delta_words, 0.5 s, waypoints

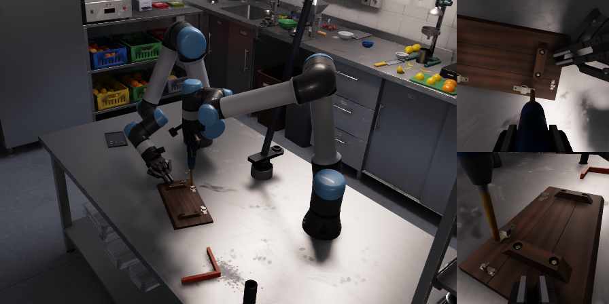R -203 1099 1668, 63 52 -57, -67 0 -74, 10. L -101 939 1646, 1 100 1, -50 0 87, 32. Camera 1892, 3 50 87, 100 -5 0

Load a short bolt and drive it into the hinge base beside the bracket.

R down 3 tipaway 0 L down 5 tipaway 0 close 10
